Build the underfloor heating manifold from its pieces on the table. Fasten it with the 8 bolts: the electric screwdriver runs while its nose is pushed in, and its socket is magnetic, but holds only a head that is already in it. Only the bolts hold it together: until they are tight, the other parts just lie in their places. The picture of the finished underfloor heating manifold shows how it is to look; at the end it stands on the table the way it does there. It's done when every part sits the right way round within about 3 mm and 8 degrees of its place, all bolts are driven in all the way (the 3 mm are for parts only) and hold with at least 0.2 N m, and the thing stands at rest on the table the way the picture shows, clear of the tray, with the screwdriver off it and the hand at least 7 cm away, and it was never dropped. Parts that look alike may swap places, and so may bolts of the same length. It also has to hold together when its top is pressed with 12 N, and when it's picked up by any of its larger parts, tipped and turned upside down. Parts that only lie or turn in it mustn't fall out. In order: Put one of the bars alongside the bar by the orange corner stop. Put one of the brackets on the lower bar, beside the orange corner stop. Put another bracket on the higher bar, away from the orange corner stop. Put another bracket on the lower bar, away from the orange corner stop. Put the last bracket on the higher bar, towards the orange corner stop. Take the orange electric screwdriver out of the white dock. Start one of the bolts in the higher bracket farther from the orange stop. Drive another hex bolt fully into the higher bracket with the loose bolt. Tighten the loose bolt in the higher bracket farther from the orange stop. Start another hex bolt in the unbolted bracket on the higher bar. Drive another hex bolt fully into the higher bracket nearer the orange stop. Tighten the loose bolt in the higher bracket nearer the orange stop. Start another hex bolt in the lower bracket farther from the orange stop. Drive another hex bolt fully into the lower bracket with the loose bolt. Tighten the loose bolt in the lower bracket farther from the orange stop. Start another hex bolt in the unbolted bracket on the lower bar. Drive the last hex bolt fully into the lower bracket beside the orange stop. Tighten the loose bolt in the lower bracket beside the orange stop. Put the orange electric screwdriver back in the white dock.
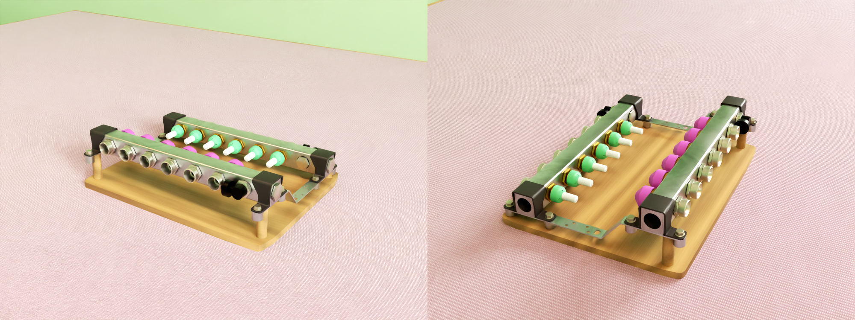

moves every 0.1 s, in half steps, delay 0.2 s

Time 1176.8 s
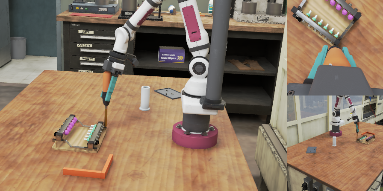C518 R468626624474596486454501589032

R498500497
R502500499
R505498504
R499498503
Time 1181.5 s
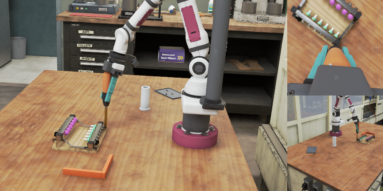C518 R468627624475596486454501589032

hold
hold
hold
R500502500
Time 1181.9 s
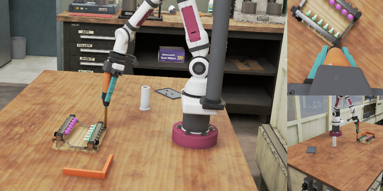C518 R468627624475596486454501589032

R500500500
R500500500
R500500500
hold
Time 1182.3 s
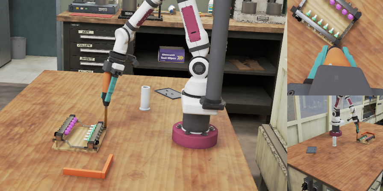C518 R468627624475596486454501589032

hold
hold
hold
hold
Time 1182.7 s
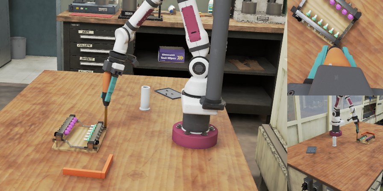C518 R468627624474596486454501589032

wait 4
R500500500500496500500
R500498500500492500500
R500496500500492500500
R500494500500494500500
